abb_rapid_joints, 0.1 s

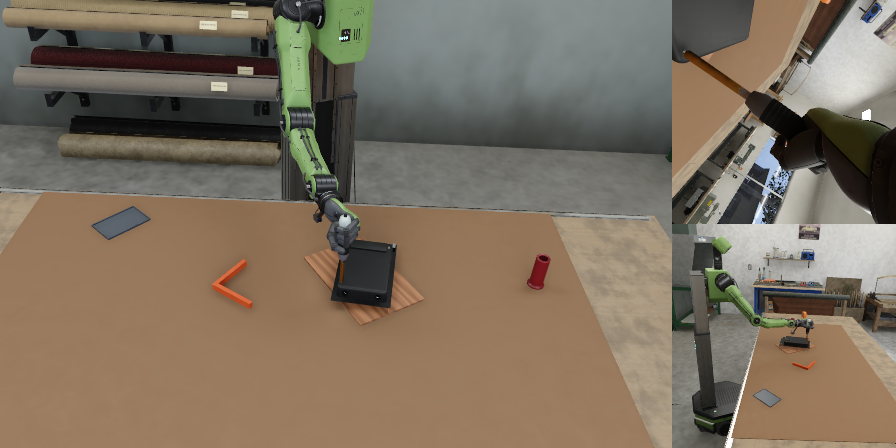R joints 32 9 55 -1 -82, 767 -304 992, 74 -67 -5, 67 74 -4, 0, tips 35 64 103, 20 37 68, 5 37 67, -9 34 61. Torso joints 791. Base. Camera 1845 -794 1953, -73 33 -60, 38 92 4
MoveAbsJ [32.1,8.9,54.5,-0.7,-82.4], vmax, fine, tool0;
g_MoveTo 0.0;
Set_thumb [34.7,63.6,103.1];
Set_index [20.1,37.5,67.6];
Set_middle [5.0,36.6,67.2];
Set_ring [-9.4,33.6,61.5];
Set_torso [791.3];
Set_base [0.0,0.0,0.0];

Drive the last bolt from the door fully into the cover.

MoveAbsJ [32.3,8.9,54.2,-0.7,-82.4], vmax, fine, tool0;
Set_thumb [33.9,65.2,102.2];
Set_index [21.0,44.6,56.8];
Set_middle [4.6,46.6,58.4];
Set_ring [-10.0,41.4,54.8];
